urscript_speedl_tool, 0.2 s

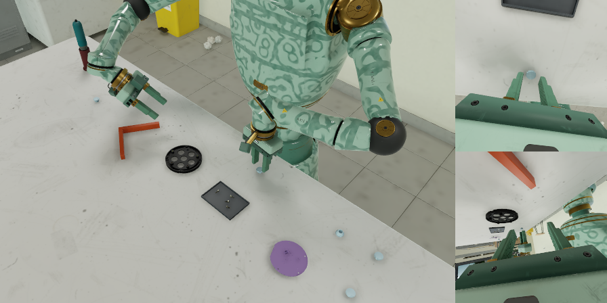R -213 769 962, 75 64 -18, 23 0 97, 64. L 99 833 785, 1 100 1, -64 -1 77, 33. Camera 1630, 0 71 71, 100 0 0

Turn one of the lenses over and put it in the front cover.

speedl(in_tool([0.000, 0.000, 0.000, 0.00, 0.00, 0.00]), a=5) # right
rq_move(107) # right
speedl(in_tool([-0.002, -0.003, 0.051, 0.00, 0.00, 0.00]), a=5) # left
rq_move(180) # left
